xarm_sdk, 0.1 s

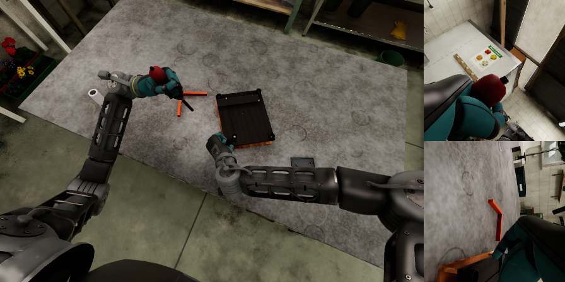R 452 73 100, 68 -19 -71, 26 96 0, 27, tips 15 18 125, 15 76 126, 6 43 74, -10 40 66. L 415 208 367, -52 -84 17, -83 46 -31, 0, tips 35 -65 102, 20 -38 67, 5 -38 67, -10 -34 61. Base. Camera 211 22 735, 33 14 -93, 40 -92 0
right.set_servo_cartesian([451.7, 72.7, 100.5, 180.0, 45.1, 164.7])
right.set_gripper_position(237)
right.move_thumb(15.3, 17.8, 124.5)
right.move_index(15.3, 75.6, 125.7)
right.move_middle(6.3, 43.5, 73.9)
right.move_ring(-10.0, 40.5, 65.8)
left.set_servo_cartesian([414.6, 207.5, 366.8, -60.5, -69.2, 120.2])
left.set_gripper_position(0)
left.move_thumb(34.8, -64.7, 102.3)
left.move_index(20.2, -38.2, 66.6)
left.move_middle(5.4, -37.7, 66.6)
left.move_ring(-9.6, -34.5, 60.6)
base.move(0.0, 0.0, 0.0)

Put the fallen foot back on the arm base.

right.set_servo_cartesian([440.0, 76.6, 119.4, 180.1, 45.1, 164.7])
right.set_gripper_position(233)
right.move_thumb(15.2, 17.9, 124.5)
right.move_index(15.2, 75.6, 125.7)
right.move_middle(6.3, 43.7, 73.2)
right.move_ring(-10.0, 41.0, 65.4)
left.set_servo_cartesian([414.8, 207.6, 367.4, -61.5, -69.3, 121.2])
left.move_thumb(32.8, -69.7, 99.3)
left.move_index(21.2, -45.9, 56.8)
left.move_middle(6.2, -44.3, 58.4)
left.move_ring(-10.4, -42.2, 55.2)
